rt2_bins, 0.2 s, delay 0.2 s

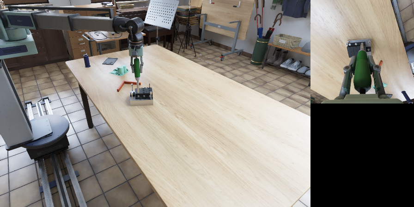R 578 -805 986, 0 0 -100, -87 49 0, 30. Base. Camera 128 -1711 1428, 44 71 -55, 85 -53 1

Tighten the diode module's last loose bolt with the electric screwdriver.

0 128 128 124 128 128 128 254 128 128 128
